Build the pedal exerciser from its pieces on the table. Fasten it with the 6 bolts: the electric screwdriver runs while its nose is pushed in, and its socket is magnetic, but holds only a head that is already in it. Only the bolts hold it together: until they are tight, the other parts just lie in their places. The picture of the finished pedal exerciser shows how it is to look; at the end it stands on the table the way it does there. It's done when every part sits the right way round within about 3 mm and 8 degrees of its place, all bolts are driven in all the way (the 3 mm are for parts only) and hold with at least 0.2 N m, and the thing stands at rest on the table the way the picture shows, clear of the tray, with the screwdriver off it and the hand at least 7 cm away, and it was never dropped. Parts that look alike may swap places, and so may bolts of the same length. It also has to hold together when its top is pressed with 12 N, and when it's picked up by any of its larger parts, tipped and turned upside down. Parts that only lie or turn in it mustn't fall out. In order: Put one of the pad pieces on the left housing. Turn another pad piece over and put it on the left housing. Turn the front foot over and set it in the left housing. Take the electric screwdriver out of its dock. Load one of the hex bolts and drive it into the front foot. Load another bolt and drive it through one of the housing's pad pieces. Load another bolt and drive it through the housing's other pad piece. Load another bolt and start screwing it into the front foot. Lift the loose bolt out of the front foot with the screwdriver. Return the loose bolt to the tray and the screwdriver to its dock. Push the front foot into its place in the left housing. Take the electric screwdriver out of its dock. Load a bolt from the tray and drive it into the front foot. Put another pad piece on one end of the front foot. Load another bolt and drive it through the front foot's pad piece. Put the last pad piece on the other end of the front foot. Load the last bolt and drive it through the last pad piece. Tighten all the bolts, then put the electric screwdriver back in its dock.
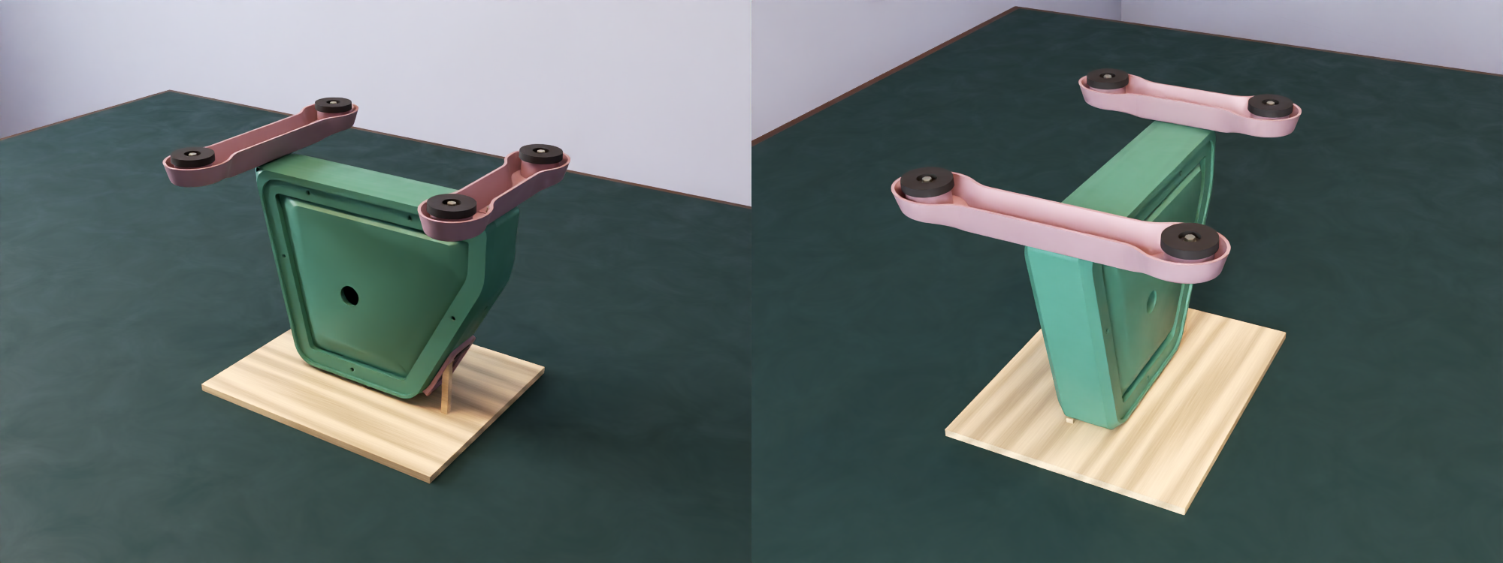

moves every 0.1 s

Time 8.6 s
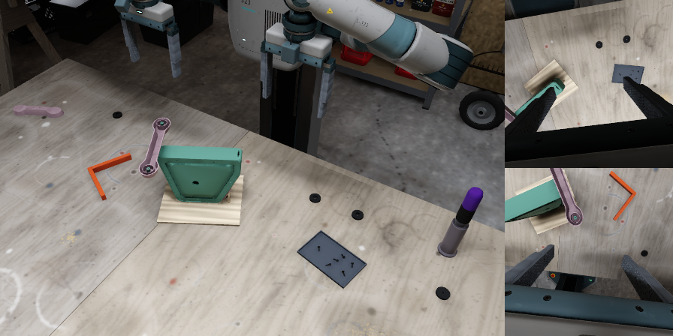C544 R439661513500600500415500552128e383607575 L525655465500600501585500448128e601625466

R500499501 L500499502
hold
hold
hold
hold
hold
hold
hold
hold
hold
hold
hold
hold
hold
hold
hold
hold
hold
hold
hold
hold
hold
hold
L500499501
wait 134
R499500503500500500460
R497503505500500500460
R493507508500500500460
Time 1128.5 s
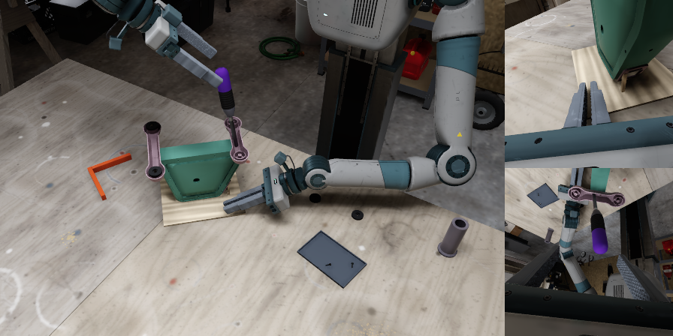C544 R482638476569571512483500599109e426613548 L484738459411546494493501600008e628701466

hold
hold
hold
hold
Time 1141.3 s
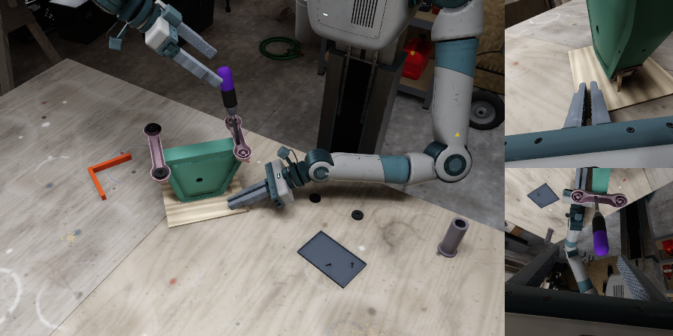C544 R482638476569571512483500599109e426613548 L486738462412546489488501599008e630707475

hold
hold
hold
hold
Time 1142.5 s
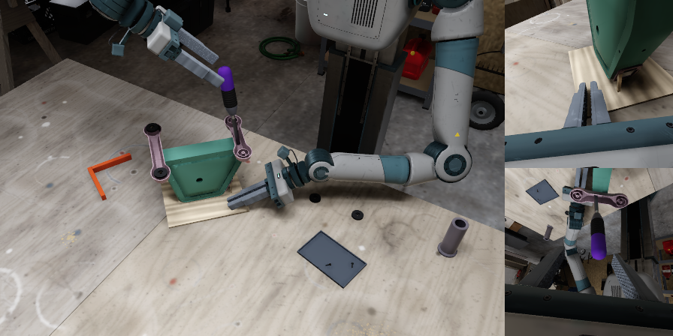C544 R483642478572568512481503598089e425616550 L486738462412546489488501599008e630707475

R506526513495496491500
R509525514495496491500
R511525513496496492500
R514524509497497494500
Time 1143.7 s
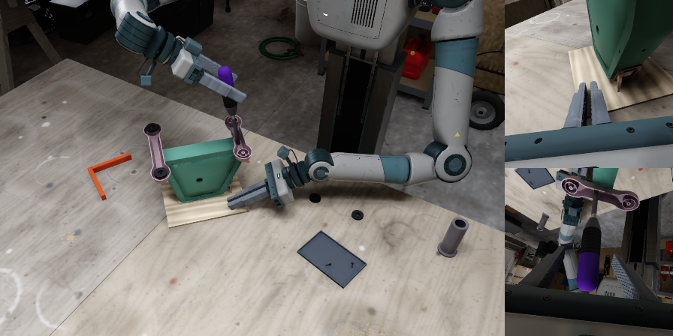C544 R494657484579561512477512597089e423632557 L486738462412546489488501599008e630707475

hold
hold
hold
hold
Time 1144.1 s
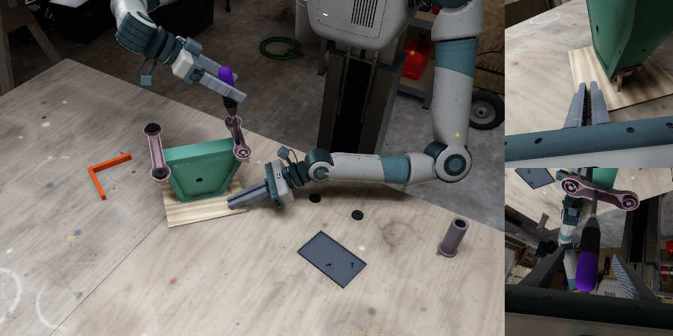C544 R494657484579561512477512597089e423632557 L486738462412546489488501599008e630707475

hold
hold
hold
hold
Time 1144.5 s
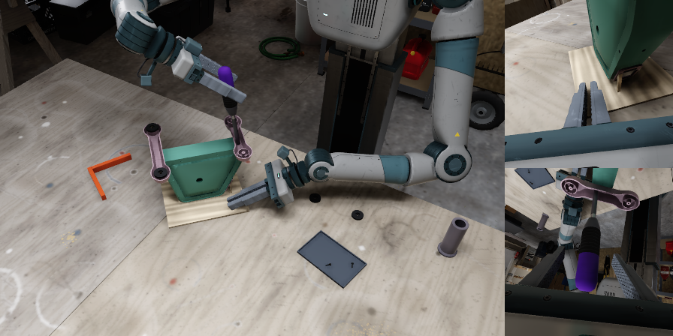C544 R494657484579561512477512597089e423632557 L486738462412546489488501599008e630707475

hold
hold
hold
hold
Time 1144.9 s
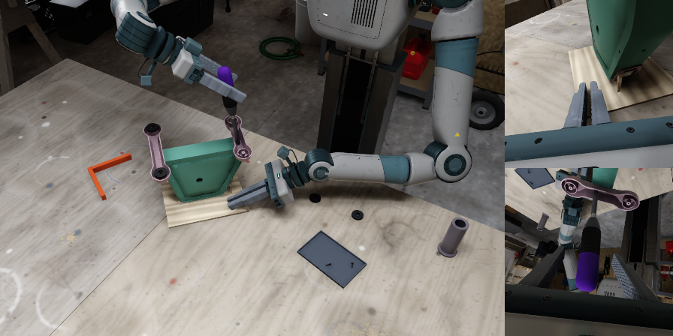C544 R494657484579561512477512597089e423632557 L486738462412546489488501599008e630707475

hold
hold
hold
hold
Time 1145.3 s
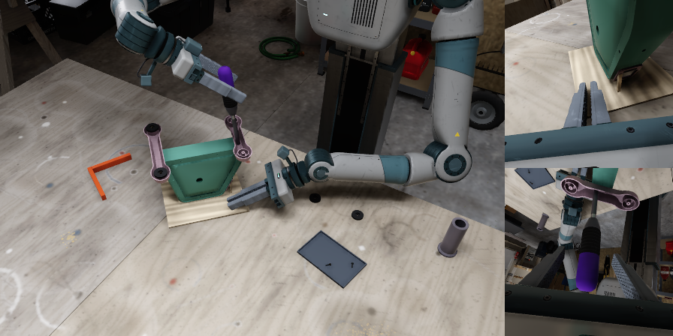C544 R494657484579561512477512597089e423632557 L486738462412546489488501599008e630707475

hold
hold
hold
hold
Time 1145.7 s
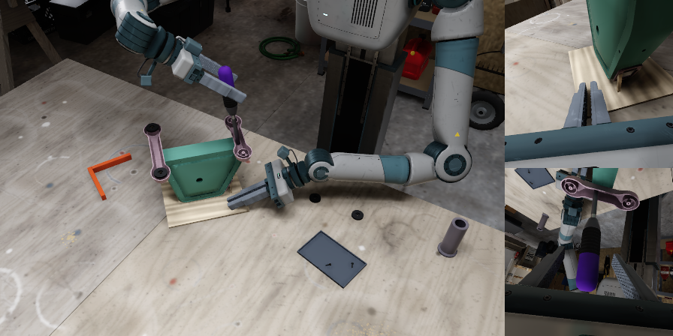C544 R494657484579561512477512597089e423632557 L486738462412546489488501599008e630707475

hold
hold
hold
hold
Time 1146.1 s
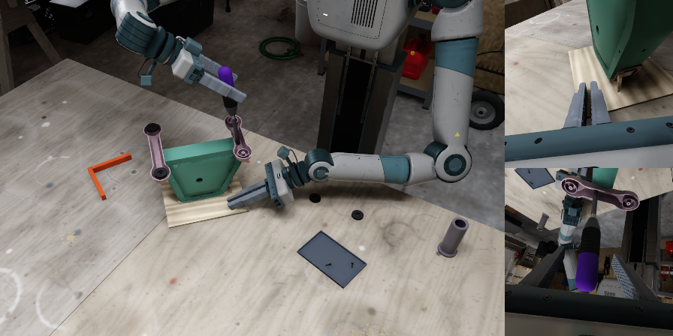C544 R494657484579561512477512597089e423632557 L486738462412546489488501599008e630707475

hold
hold
hold
hold
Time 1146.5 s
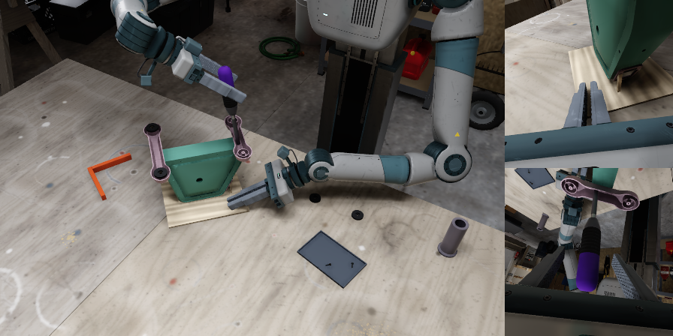C544 R494657484579561512477512597089e423632557 L486738462412546489488501599008e630707475

hold
hold
hold
hold
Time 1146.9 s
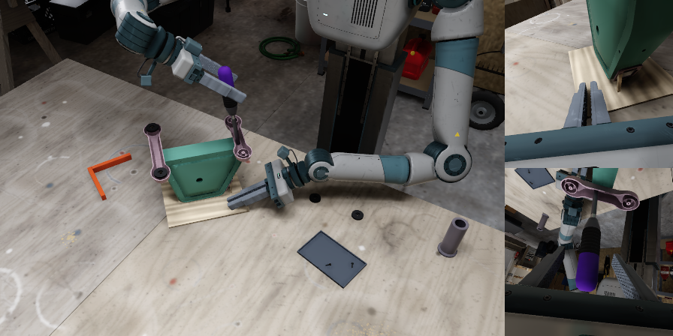C544 R494657484579560512477512597089e423632557 L486738462412546489488501599008e630707475

hold
hold
hold
hold
